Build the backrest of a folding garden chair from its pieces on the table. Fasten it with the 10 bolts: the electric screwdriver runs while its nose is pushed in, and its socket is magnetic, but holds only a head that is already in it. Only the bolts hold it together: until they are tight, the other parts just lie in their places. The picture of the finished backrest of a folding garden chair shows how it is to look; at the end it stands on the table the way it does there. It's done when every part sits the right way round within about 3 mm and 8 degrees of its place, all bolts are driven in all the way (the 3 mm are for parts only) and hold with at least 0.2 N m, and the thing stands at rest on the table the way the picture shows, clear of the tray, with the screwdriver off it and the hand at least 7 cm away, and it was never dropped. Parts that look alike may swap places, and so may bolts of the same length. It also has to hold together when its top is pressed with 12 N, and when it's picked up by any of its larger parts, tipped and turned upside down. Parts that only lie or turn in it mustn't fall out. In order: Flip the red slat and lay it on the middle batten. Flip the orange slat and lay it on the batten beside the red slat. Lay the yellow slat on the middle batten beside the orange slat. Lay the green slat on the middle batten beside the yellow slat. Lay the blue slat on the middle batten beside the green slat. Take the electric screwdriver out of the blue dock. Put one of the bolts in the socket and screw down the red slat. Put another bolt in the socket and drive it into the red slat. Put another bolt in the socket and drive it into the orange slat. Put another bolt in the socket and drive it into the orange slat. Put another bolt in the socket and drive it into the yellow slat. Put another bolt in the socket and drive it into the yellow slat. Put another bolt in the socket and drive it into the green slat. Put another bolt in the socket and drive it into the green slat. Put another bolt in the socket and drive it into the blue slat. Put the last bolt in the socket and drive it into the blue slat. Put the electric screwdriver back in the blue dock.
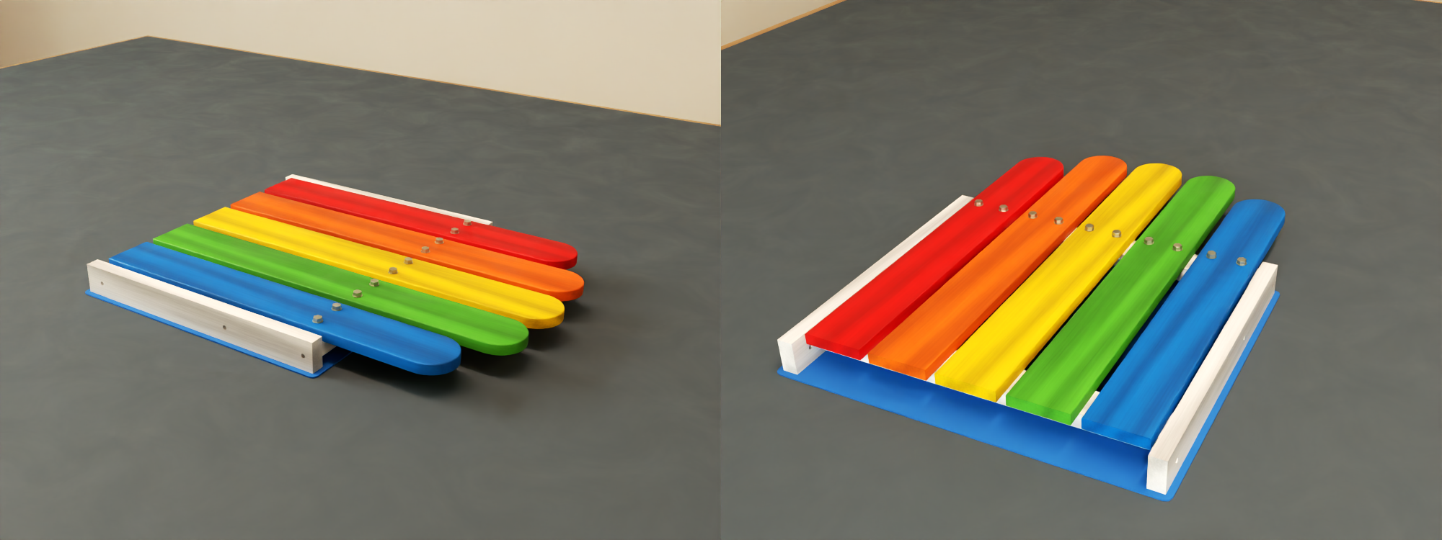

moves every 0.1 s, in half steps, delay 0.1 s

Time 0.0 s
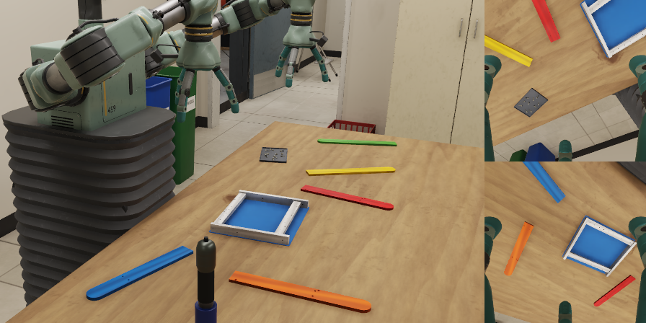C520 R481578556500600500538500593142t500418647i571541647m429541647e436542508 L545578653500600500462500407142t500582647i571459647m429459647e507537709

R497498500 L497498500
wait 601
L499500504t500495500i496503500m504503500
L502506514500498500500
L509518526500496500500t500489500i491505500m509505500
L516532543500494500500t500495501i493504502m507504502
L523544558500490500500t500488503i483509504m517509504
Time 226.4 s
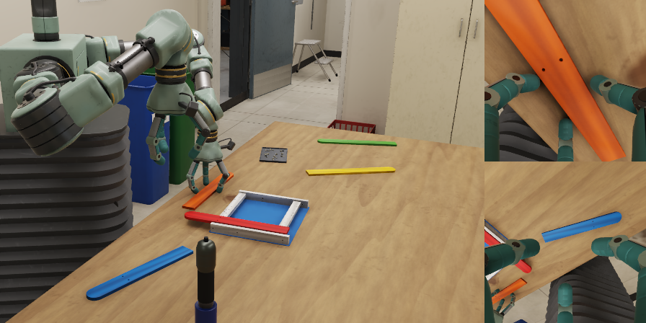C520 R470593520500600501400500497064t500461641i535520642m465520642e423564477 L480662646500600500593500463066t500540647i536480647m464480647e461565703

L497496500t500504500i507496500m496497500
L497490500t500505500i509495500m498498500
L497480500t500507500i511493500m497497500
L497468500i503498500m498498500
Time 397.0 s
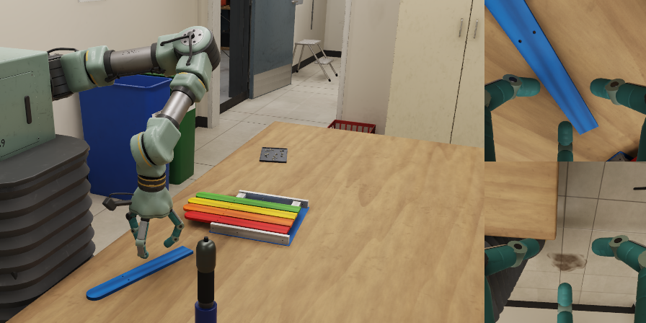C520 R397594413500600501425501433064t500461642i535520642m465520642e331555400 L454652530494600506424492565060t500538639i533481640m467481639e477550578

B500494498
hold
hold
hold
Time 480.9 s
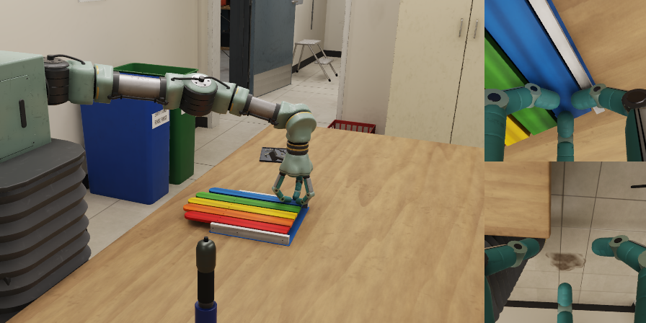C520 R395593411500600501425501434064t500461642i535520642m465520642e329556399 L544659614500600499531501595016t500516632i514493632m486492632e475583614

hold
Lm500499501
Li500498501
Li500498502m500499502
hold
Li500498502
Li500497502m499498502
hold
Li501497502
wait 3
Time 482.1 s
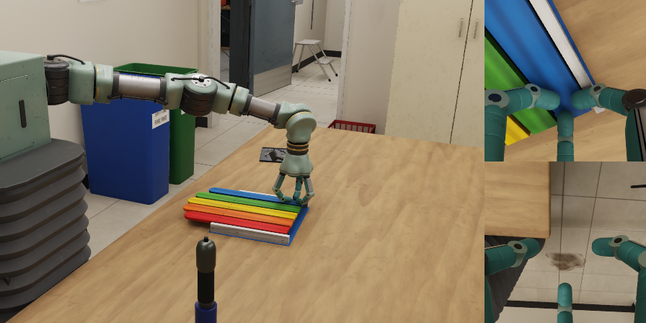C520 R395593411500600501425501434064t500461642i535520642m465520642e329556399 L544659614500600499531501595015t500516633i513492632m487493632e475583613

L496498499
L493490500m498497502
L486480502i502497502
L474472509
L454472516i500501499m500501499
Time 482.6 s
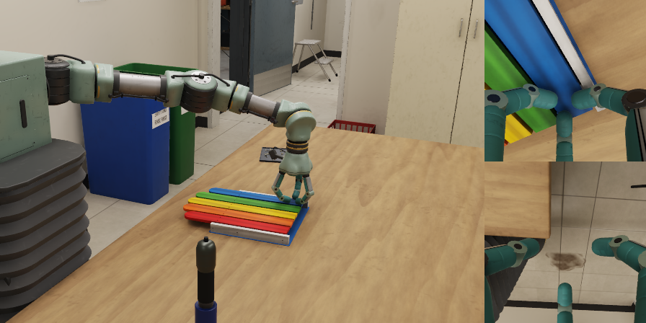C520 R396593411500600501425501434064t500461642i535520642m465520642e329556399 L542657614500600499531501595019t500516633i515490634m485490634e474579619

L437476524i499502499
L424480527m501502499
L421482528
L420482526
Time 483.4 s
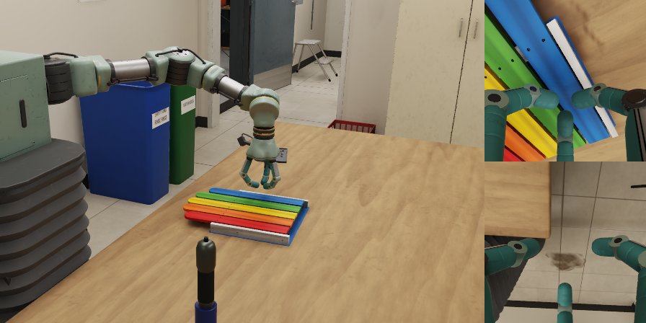C520 R395593411500600501425501434064t500461642i535520642m465520642e329556399 L519651623501600500531500595016t500516633i514492633m486492633e456570649

hold
hold
hold
hold
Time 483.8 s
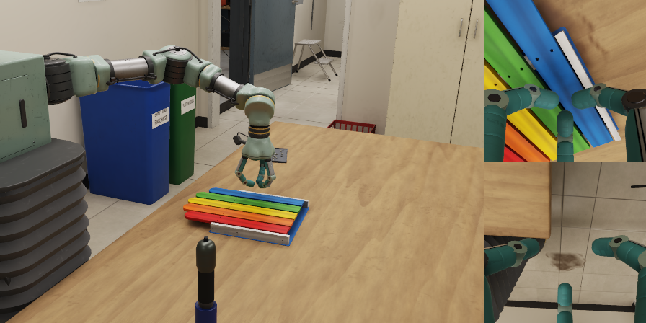C520 R396593411500600501425501434064t500461642i535520642m465520642e329556399 L518651623500600500531500595016t500516633i514492633m486492633e455570650

L497496500
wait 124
Rt500498501i501500501m499501501
Rt500489505i509505504m492505504
Rt500474507i520511506m481512506
Rt500467505i529517505m471517505
Rt500473501i527515501m473515501
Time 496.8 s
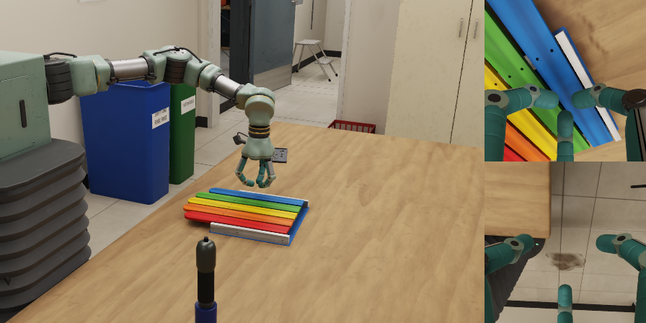C520 R396593411500600501425501434096t500442648i548528648m452528647e329556399 L518651623500600499531500595016t500516633i514492633m486492633e455570650

Ri518510498m482510498
Rt500491498
Rt500494498
hold
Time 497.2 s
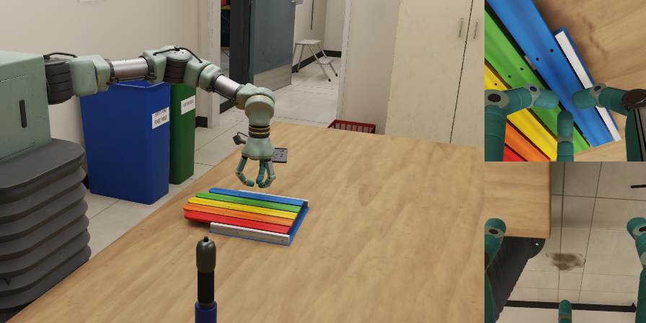C520 R396593411500600501425501434142t500420647i570541647m430540647e329556399 L518651623500600499531500595016t500516633i514492633m486492633e455570650

Rt500499500
Rt500501500
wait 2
R502496504t500507500i494496500m507496500 L499494502
R511494508t500512500i490494500m511494500 L497486500
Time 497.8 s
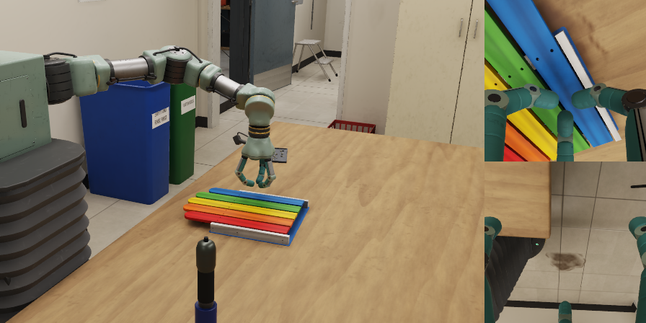C520 R396593411500600501425501434142t500418647i571541647m429541647e330556399 L518651623500600500531500595016t500516633i514492633m486492633e455570650

R529488518500502500500t500512500i490495500 L493472500
R549484528500504500500t500509500i491495500m509495500 L485456497
R569478537500506500500t500506500i491495500m510494500 L475436494500498500500
R586476544500508500500t500505500i491495500m510494500 L461420489e474466523
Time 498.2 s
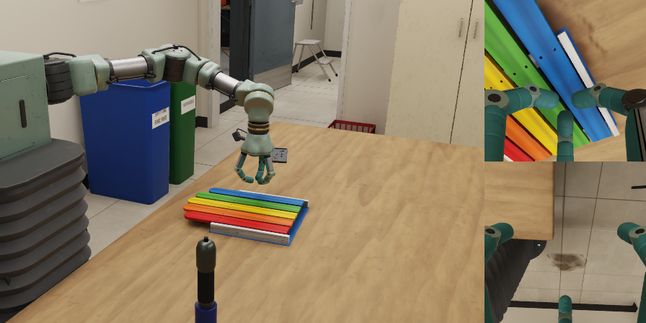C520 R402591414500600501424500435118t500433647i558534647m442533647e337550399 L516646622500600500531500595016t500516633i514492633m486492633e453568652

R596476551500508500500t500505500i491495500m510495500 L446406486
R601478557500508497500t500506500i491495500m510494500 L434400482
R605480560500508497500t500507500i497498500m504498500 L430394482
R604486561501510498500t500508500i497498500m503498500 L428396481499498502500
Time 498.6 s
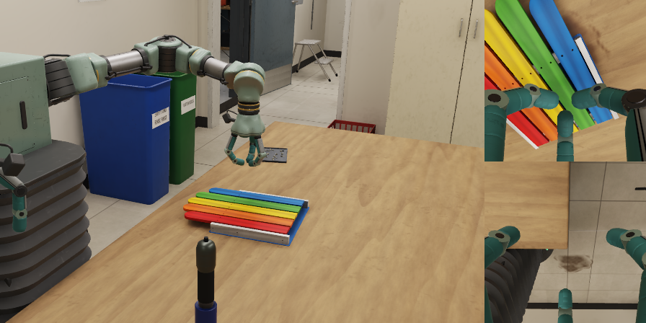C520 R417588422499600500421500438099t500439647i549528647m453527647e351543401 L509632620501600499530500595016t500516633i514492633m486492633e448564657

R605490563501510498500t500502500i493496499m506497499 L425398481
R605496563501508498500t500510499i481489497m517490497e615472538 L422402479
R607500564500508497500t500500499i502501500m496502500 L417406478502498501500
R605502563498508499500t500499500 L417408478
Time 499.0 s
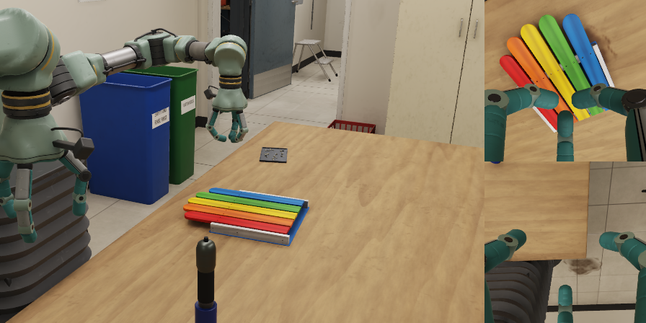C520 R439586435499600501418500443074t500448647i536521646m464521645e377535408 L494612616501600499529501596016t500516633i514492633m486492633e439560663

R604508561500510500500t500494500i514508501m486508501 L421414480
R605512560501508498500t500496500 L426422484500498503500
R604516557501508498500t500497500 L436436486
R607518554500508497500m498501500 L451452490
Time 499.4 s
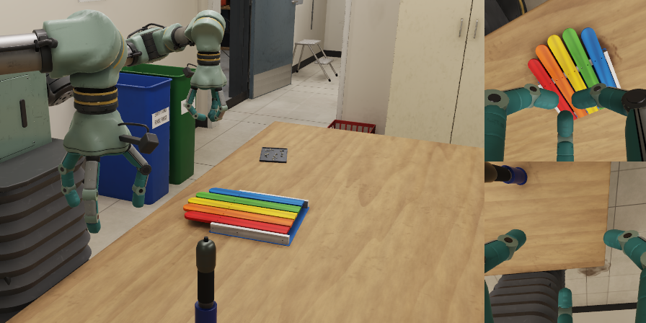C520 R458588446499600500415500448097t500443646i549528647m451528647e396535419 L480597613501600500528500596016t500516633i514492633m486492633e436559665

R605520553500510497500 L469468492
R605524553500508497500 L483482496
R598526552500508497500
R585526546498506499500
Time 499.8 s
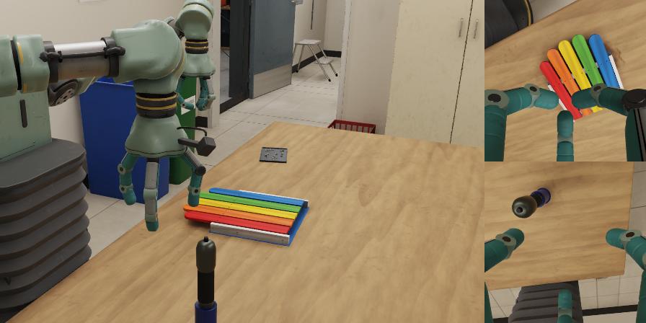C520 R478592456499600500412500452099t500442647i550529647m450529647e414538433 L475593612500600500528500596016t500516633i514492633m486492633e436558665

R568520539498506499500
R548512529
R528506520501502498500 L496496499
R511500508501502498500
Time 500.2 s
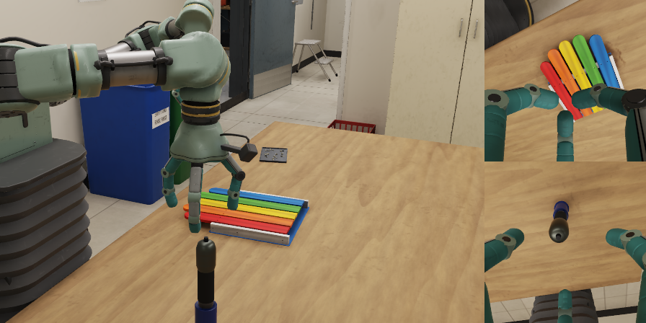C520 R490596463499600500411499455099t500442647i550529647m450529647e423541444 L476593612500600500528500596016t500516633i514492633m486492633e436558665

hold
hold
hold
hold
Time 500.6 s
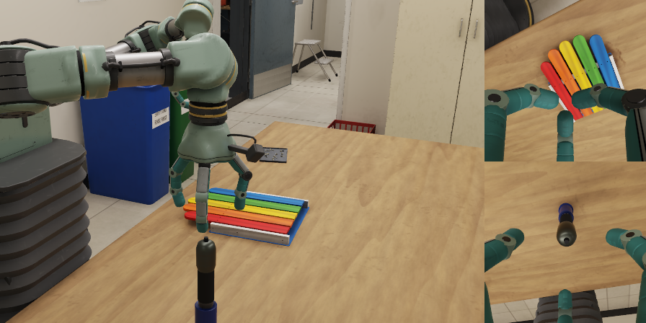C520 R491596464500600500410500456099t500442647i550529647m450529647e423541445 L475592612500600500528500596016t500516633i514492633m486492633e436558665

hold
R496498499
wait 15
Rt500503500i499499500m501499500
R496506499t500506500i496498500m504498500
R497518498498500499500i495497500m506497500
R495538497m504498500
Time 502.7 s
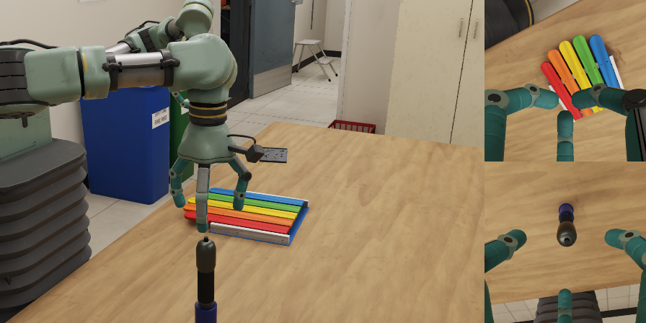C520 R491597464500600500410500456094t500446647i548528647m452527647e423541444 L475592612500600500528500596016t500516633i514492633m486492633e436558665

R493556495497500498500t500503500i496498500m504498500
R492566497t500506500i496498500m504498500
R494566498t500504500i496498500m504498500
R497560498t500505500i496497500m504497500
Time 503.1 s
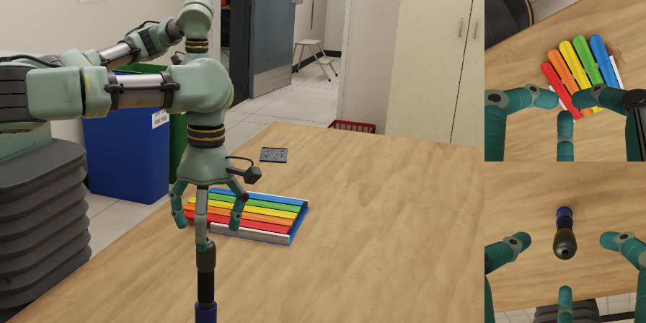C520 R491609463501600499410500456081t500452647i543525647m458525647e423548441 L475592612500600500528500596016t500516633i514492633m486492633e436558665

R497554498t500502500i498498500m502498500
R497542498t500507499i491495499m509495499
R496528499t500513498i484491497m516491497
R497514500t500500501i499500500m500501500
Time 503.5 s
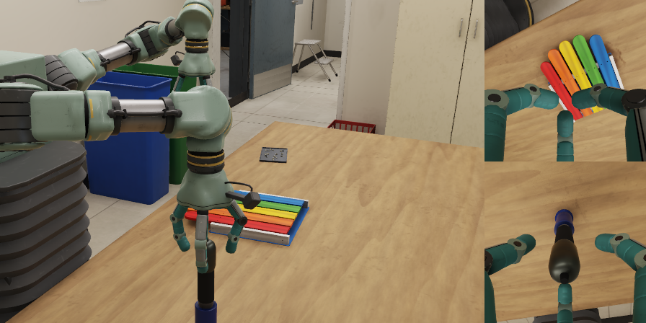C520 R491617463500600499410500456063t500460646i534520646m466519646e424553440 L475592612500600500528500596016t500516633i514492633m486492633e436558665

Rt500495501i505503501m495503501
Rt500493501
Rt500502500i499499500m501499500
Rt500505500i496497500m504497500
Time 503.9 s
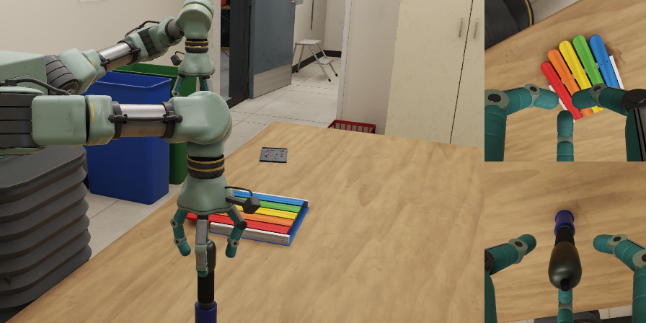C520 R491618463501600499410500456071t500456647i538522647m462522647e424554440 L475592612500600500528500596016t500516633i514492633m486492633e436558665

Rt500505500
Rt500502500i498499500m502499500
Rt500507498i491495498m509495498
Rt500512497i485492496m515492496
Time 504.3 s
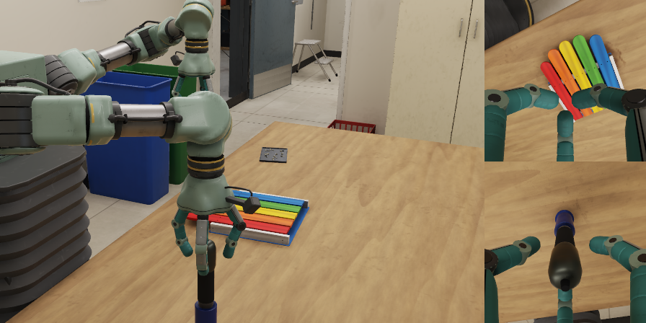C520 R491618463501600499410500456062t500461647i534519647m466519647e424554440 L475592612500600500528500596016t500516633i514492633m486492633e436558665

Rt500513497i484491495m516491495
Rt500516496i482490493m518490493
Rt500514496i484491494m515491494
Ri488493495
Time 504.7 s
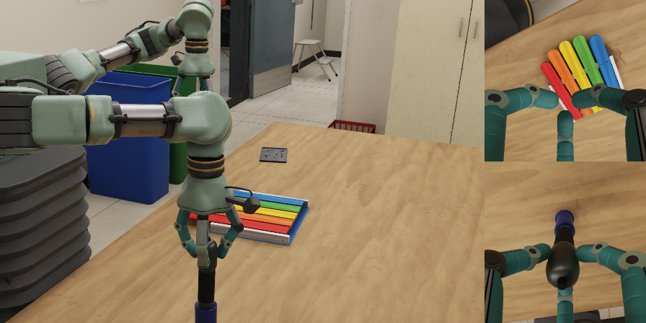C520 R491618463501600499410500456029t500475644i518510643m481511643e424554440 L475592612500600500528500596016t500516633i514492633m486492633e436558665

Ri488493495m513493495
Rt500513495i484491492m517491492
Rt500514494i483491491m517490491
hold
R496498499
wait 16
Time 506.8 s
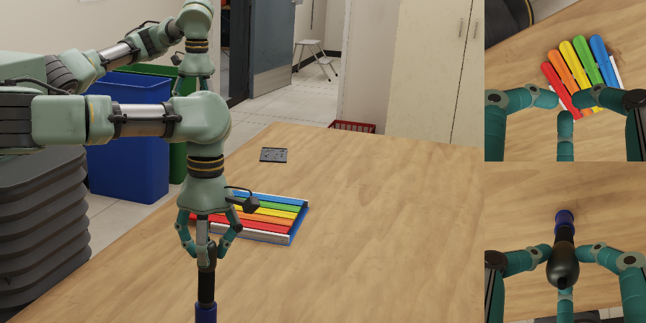C520 R491618463501600499410500456028t500475644i518510643m482511643e424554439 L475592612500600500528500596016t500516633i514492633m486492633e436558665

R496492499
R496486499i483492491
R496474499
R497458500
R497442500m518490490
R497432500
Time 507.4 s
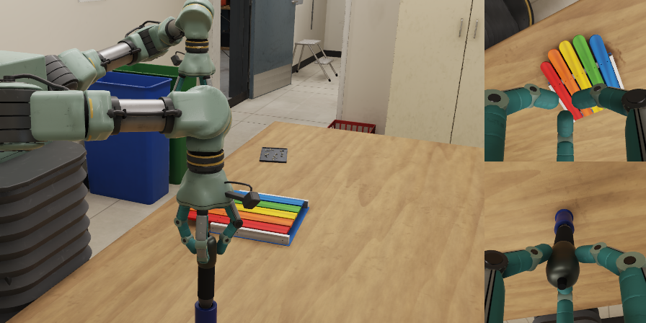C520 R491614463501600499410500456028t500476644i518510643m481511643e423550440 L476592612500600500528500596016t500516633i514492633m486492633e435558665

R498428499
R498426499
R497426498502500501500
R494428498
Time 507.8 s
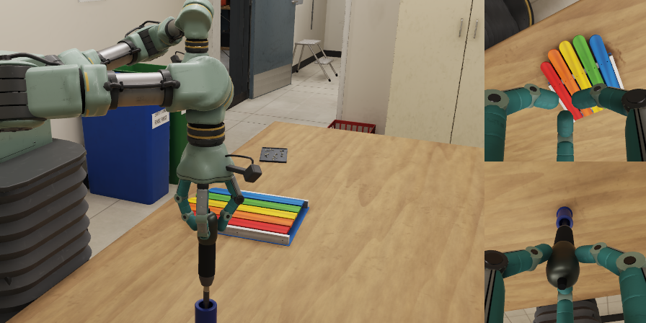C520 R491602463501600499410500456028t500476644i518510643m481511643e423543443 L475592612500600500528500596016t500516633i514492633m486492633e435558665

R494438498m518491490
R494452498
R494472498i484491491
R496486499m518490490
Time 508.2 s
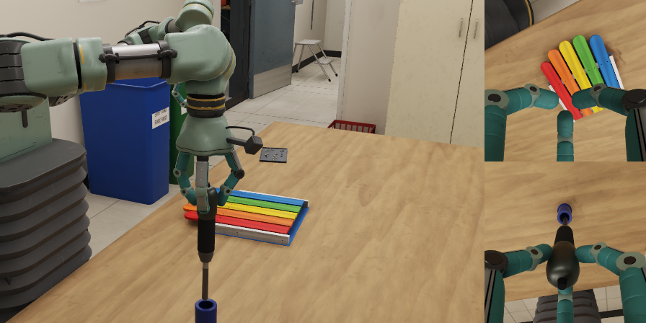C520 R491592463500600499410500456028t500476644i518510643m481511643e422538445 L475592612500600500528500596016t500516633i514492633m486492633e436558665

R496494499
Ri483491491
hold
hold
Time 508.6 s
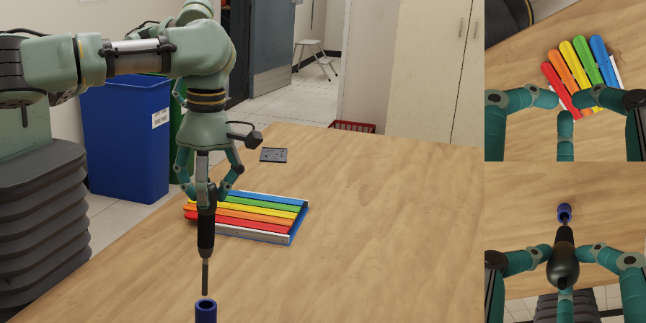C520 R491591463500600499410500456028t500476644i518510643m482511643e422538445 L475592612500600500528500596016t500516633i514492633m486492633e436558665

hold
hold
hold
Rt500513495
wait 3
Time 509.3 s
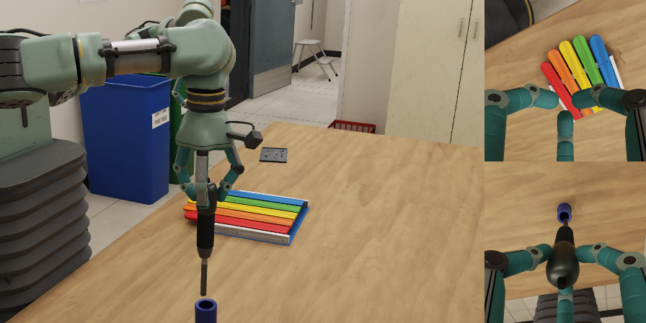C520 R491591463500600499410500456028t500475644i518510643m481511643e422538445 L475592612500600500528500596016t500516633i514492633m486492633e436558665

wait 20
Ri483492491
hold
hold
hold
Rt500513494
hold
hold
hold
hold
hold
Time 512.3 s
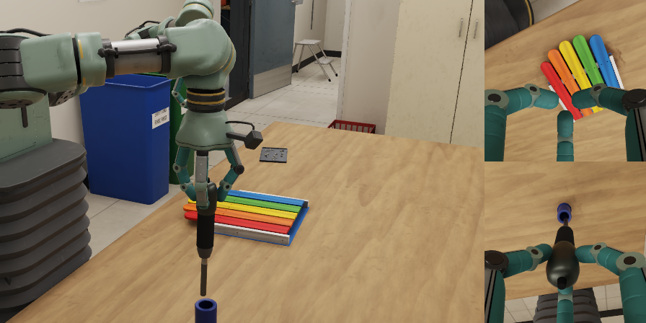C520 R491591463500600499410500456028t500476644i518511643m481511643e422538445 L475592612500600500528500596016t500516633i514492633m486492633e436558665

Ri484491491
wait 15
Rm519491489
hold
hold
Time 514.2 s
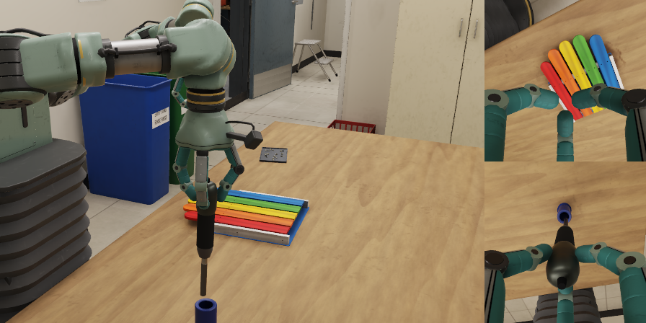C520 R491591463500600499410500456028t500476644i518510643m482511643e422538445 L475592612500600500528500596016t500516633i514492633m486492633e436558665

Ri483492491m518490490
hold
hold
hold
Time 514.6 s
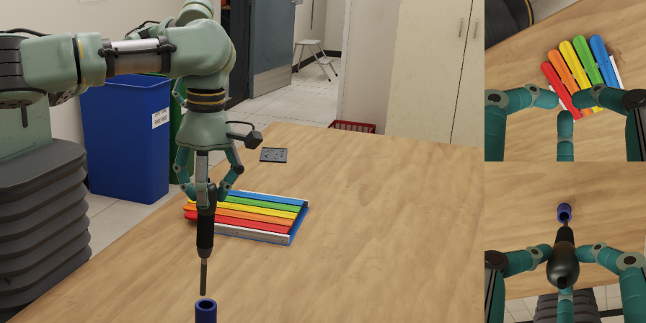C520 R491591463500600499410500456028t500476644i518510643m482511643e422538445 L475592612500600500528500596016t500516633i514492633m486492633e436558665

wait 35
Ri483493491
hold
hold
Ri483492491
hold
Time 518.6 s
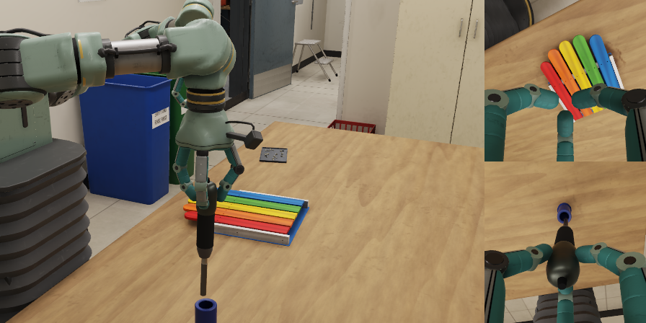C520 R491591463500600499410500456028t500476644i518511643m482511643e422538445 L475592612500600500528500596016t500516633i514492633m486492633e436558665

hold
R497494505502502501500 L501502496500498500500
R496488517503508502500 L505512489500494500500
R494482535506516502500 L517528483501490498500
R492474556510526500500m518490489 L528544478501484498500
R489470578513536499500 L538560471500478500500t500499500i499501500m501501500
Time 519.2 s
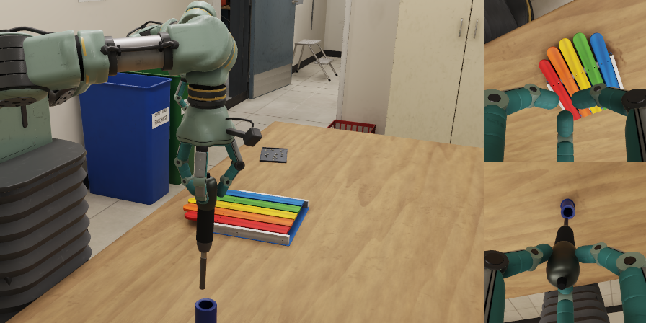C520 R490589469499600503407500464028t500476644i518511643m482511643e423537447 L479597610500600500523500597016t500516633i514492633m486492633e438558664

R486468598516544499500 L548574463500474500500
R486470613519550501500 L551586456500472500500t500499499i498502498m502501498
R487474618520554502500 L554594452500470497500t500499500i499501500m501500500
R487482611519552504500 L552598451500470497500e553512457
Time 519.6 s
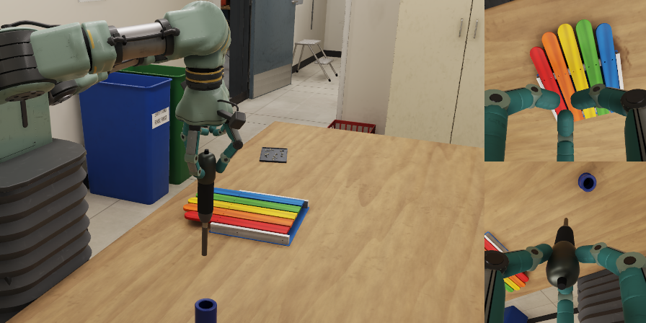C520 R489584488501599513400502492028t500476644i518511643m481511643e424536451 L488612603499600501506499600013t500515632i512493632m488493632e445559658

R488488600518546506500 L554598455500470497500
R492494577515538503500 L553598457498472499500t500499500
R493496559512528504500 L551598456498472499500
R494498535509518501500 L550600454500474497500
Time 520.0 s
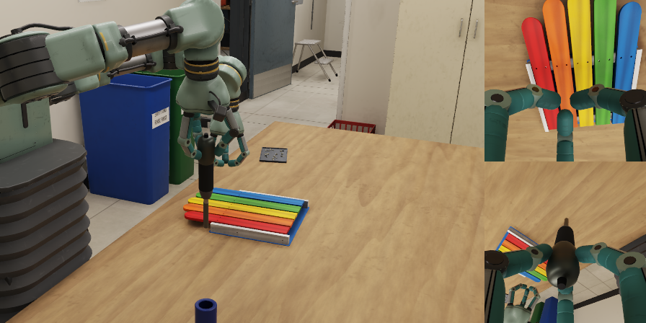C520 R488584504503598521402499517028t500476644i518511643m482511643e427538454 L498631595499600500488499599013t500514633i512493633m487493633e455563650

R494498518 L549600456500474497500
L545596461500476497500
L542584466498478499500
L531566473500482497500e531532453
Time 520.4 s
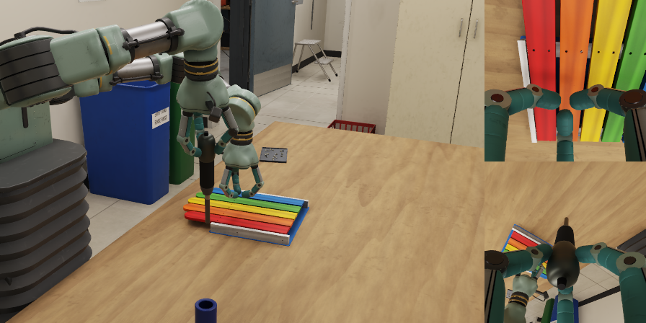C520 R488584506503597523402498521028t500476644i518511643m482511643e427539455 L506647588499600501475499597012t500514633i512493633m487493633e462569642

Ri484491491e507508505 L521548481500488497500
L511526488500492497500e515512476
L503514495
hold
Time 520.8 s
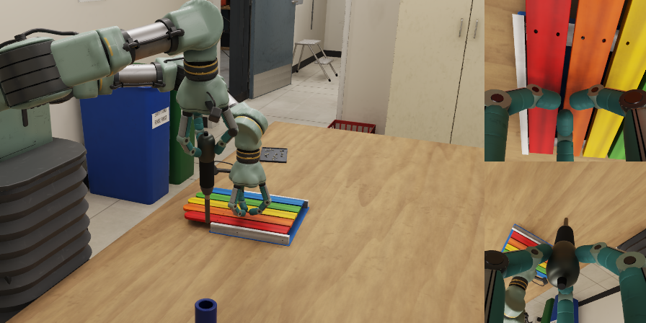C520 R488584506503597523402498521028t500476644i518510643m482511643e427540454 L510656585500600500467500594012t500514633i512493633m487493633e466573636

hold
hold
hold
hold
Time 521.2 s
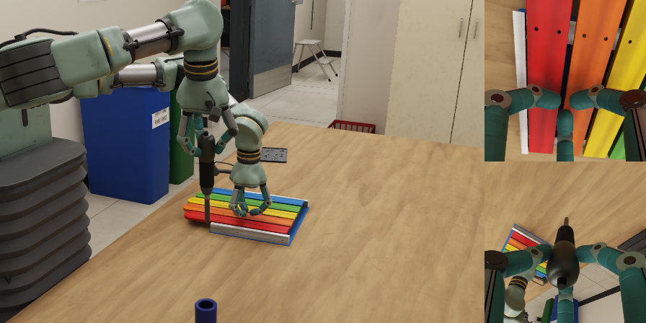C520 R488584506503597523402498521028t500476644i518510643m482511643e427540454 L510656585500600500467500594012t500514633i512493633m487493633e466573636

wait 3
B500504501
B500513504
B499525507
B499536510
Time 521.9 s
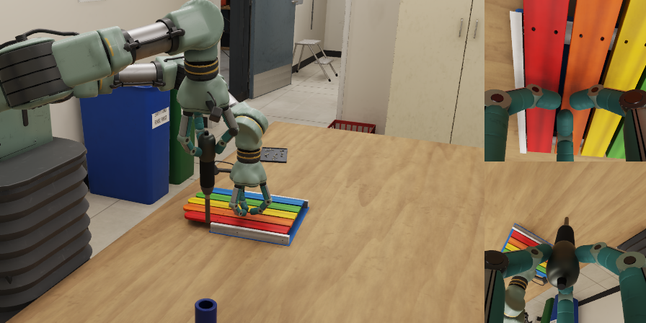C520 R489584509503597524402498520028t500476644i518510643m482511643e430540460 L511655588501600501466500594012t500514633i512493633m487493633e467573642

Ri483492491 B499546513
B499553516
B498558517
B498560517
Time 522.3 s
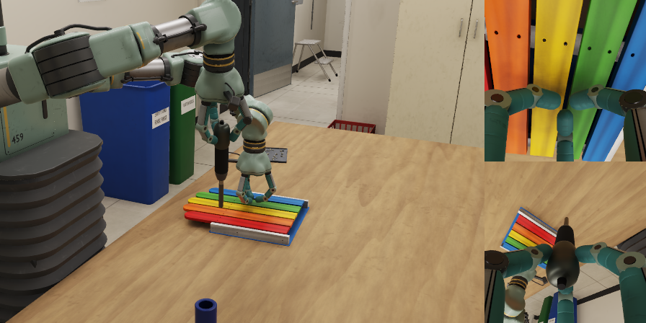C520 R497584534502597523401498516028t500476644i518511643m482511643e441540482 L516656613500600500463500593012t500514633i512493633m487493633e469573666

B498560517
B498558517
B499554516
B499547514
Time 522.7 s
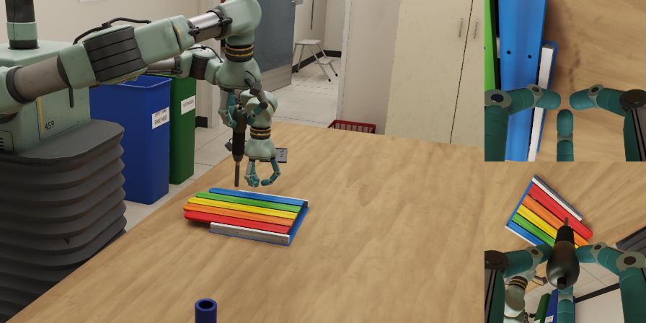C520 R505584564501597523401498512028t500476644i518511643m482511643e451539509 L520656644500600500458500591012t500514633i512493633m487493633e471573694

B499538512
B499528508
B500517505
B500508502
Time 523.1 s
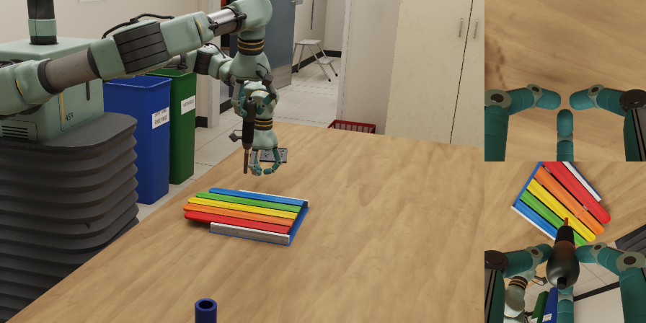C520 R510584582500597523400498509028t500476644i518511643m482511643e456540522 L522656663500600500456500590012t500514633i512493633m487493633e472573708

B501509503
B502518505
B503529509
B504540512
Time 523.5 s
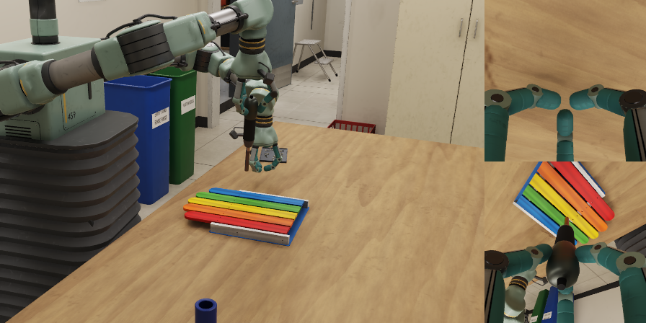C520 R511584586500597524400498508028t500476644i518511643m482511643e460540531 L523655668501600501455499589012t500514633i512493633m487493633e472573716

Ri484492492 B505549515
B505555516
B506558518
B506560518
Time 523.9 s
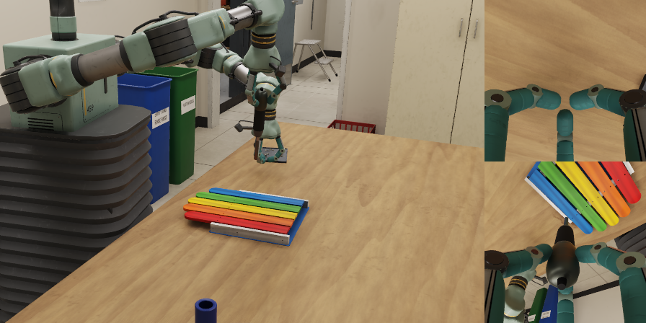C520 R519584614499597523400498503028t500476644i518511643m482511643e470540555 L527656696500600500451500587012t500514633i512493633m487493633e474573741

B506559518
B505556517
B505550516
B504543513
